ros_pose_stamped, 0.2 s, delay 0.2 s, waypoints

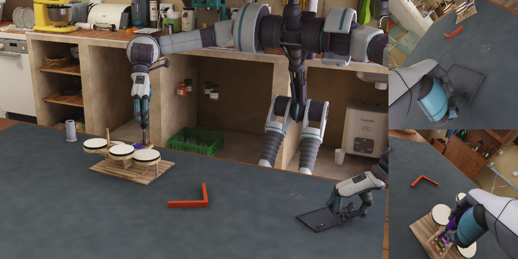R 628 -418 951, -1 1 -100, 94 34 -1, 25, tips 22 36 153, 33 80 154, 9 82 154. L 739 372 788, 0 0 -100, -40 92 0, 3, tips 24 -41 133, 27 -75 136, 9 -54 93. Base. Camera 2017 472 1547, -84 -41 -37, -44 90 0
right_pose: {position: {x: 0.6284, y: -0.4184, z: 0.9506}, orientation: {x: -0.574, y: -0.819, z: 0.000, w: 0.006}}
right_gripper: {position: 0.0247}
right_thumb: {thumb_x: 0.0219, thumb_y: 0.0362, thumb_z: 0.1527}
right_index: {index_x: 0.0333, index_y: 0.0804, index_z: 0.1544}
right_middle: {middle_x: 0.0095, middle_y: 0.0821, middle_z: 0.1536}
left_pose: {position: {x: 0.7392, y: 0.3721, z: 0.7881}, orientation: {x: 0.202, y: -0.979, z: 0.002, w: 0.001}}
left_gripper: {position: 0.0032}
left_thumb: {thumb_x: 0.0241, thumb_y: -0.0412, thumb_z: 0.1332}
left_index: {index_x: 0.0269, index_y: -0.0752, index_z: 0.1355}
left_middle: {middle_x: 0.0085, middle_y: -0.0545, middle_z: 0.0930}
base: {forward: 0.0000, left: 0.0000, turn_left: 0.000}

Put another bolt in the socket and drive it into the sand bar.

right_pose: {position: {x: 0.6284, y: -0.4185, z: 0.9552}, orientation: {x: -0.574, y: -0.819, z: -0.002, w: 0.008}}
right_gripper: {position: 0.0108}
right_thumb: {thumb_x: 0.0229, thumb_y: 0.0623, thumb_z: 0.1437}
right_index: {index_x: 0.0322, index_y: 0.0700, index_z: 0.1514}
right_middle: {middle_x: 0.0086, middle_y: 0.0673, middle_z: 0.1478}
left_pose: {position: {x: 0.7388, y: 0.3713, z: 0.7883}, orientation: {x: 0.202, y: -0.979, z: 0.002, w: 0.001}}
left_gripper: {position: 0.0025}
left_thumb: {thumb_x: 0.0240, thumb_y: -0.0413, thumb_z: 0.1338}
left_middle: {middle_x: 0.0083, middle_y: -0.0548, middle_z: 0.0926}
base: {forward: 0.0005, left: -0.0005, turn_left: 0.000}
